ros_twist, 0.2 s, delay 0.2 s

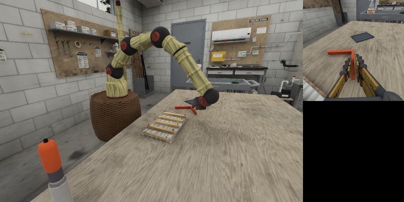R 601 133 809, -35 79 -50, 92 40 0, 12. Base. Camera 712 -817 1141, -41 86 -29, 91 42 -3

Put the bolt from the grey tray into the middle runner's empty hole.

twist: {linear: {x: -0.003, y: 0.009, z: -0.023}, angular: {x: 0.00, y: 0.00, z: 0.02}}
gripper: {position: 0.012}
cmd_vel: {linear: {x: 0.000, y: 0.000}, angular: {z: 0.00}}
